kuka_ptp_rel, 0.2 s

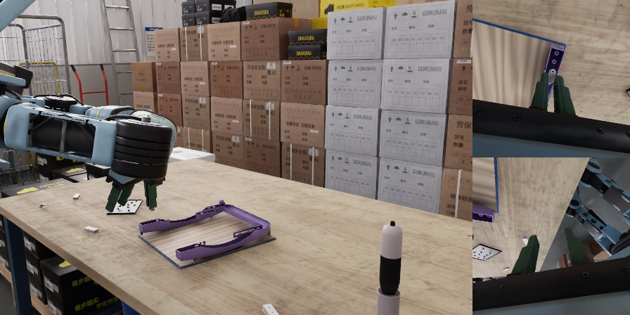R joints 96 64 -85 126 101 -70 123, 350 -190 153, -19 43 -88, -91 -41 0, 40. L joints 105 -9 -97 61 86 -80 63, 502 -112 101, 0 -2 -100, 13 99 -2, 10. Torso joints 436. Base. Camera -189 -1209 514, 67 71 -22, 72 -69 -2

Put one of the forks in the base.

R: PTP_REL {A1 0.30, A2 0.27, A3 -0.08, A4 1.06, A5 -1.23, A6 -0.58, A7 1.02}
L: PTP_REL {A1 -0.33, A2 -1.10, A3 -0.04, A4 -2.40, A5 0.11, A6 -0.49, A7 -2.38}
L: GRIP(8.1)
